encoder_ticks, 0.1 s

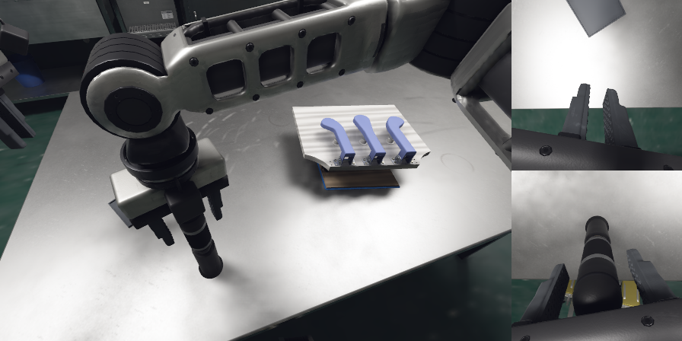R joints 102 1 -93 107 100 -84 76, 290 74 932, 1 0 -100, 47 -88 1, 64. L joints 81 64 -61 99 90 -111 124, 429 350 994, 0 0 -100, -100 -1 0, 16. Torso joints 357. Base. Head -4 48. Camera 119 -6 1228, 67 -5 -74, -7 -100 0
3206,2062,985,3266,3186,1098,2918,64,2974,2777,1351,3171,3068,781,3459,16,357,0,0,2048,2002,2594

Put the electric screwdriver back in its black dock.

3240,2069,1031,3257,3232,1059,2909,64,2974,2777,1351,3171,3068,781,3459,16,357,0,0,2048,2000,2594
